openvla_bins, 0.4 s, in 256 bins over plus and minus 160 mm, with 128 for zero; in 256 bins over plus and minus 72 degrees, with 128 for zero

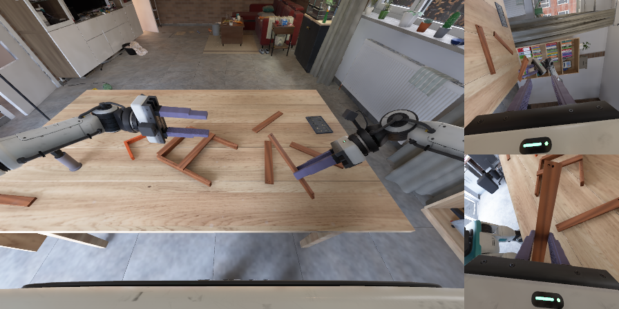R 220 58 508, -69 49 52, 44 -28 85, 35. L -78 -83 429, 100 6 1, 5 -64 -77, 52. Base. Head 0 50. Camera 576, 0 -64 -77

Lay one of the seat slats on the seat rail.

65 97 103 105 118 158 0 131 124 131 127 129 123 104 128 128 128 128 128
